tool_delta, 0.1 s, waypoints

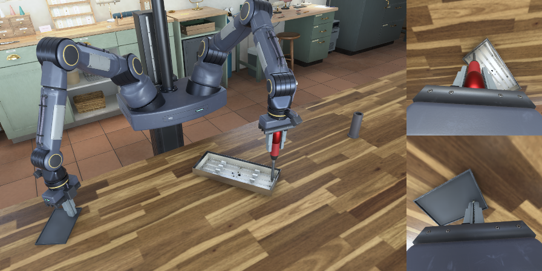R -487 727 713, 5 100 -2, 35 0 94, 1. L 212 576 831, -1 100 2, -95 0 -31, 35. Base. Camera 742, -3 53 85, 100 6 0

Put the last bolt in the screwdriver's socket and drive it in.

R500501500500500500499 L501500501501500501490 B500499500
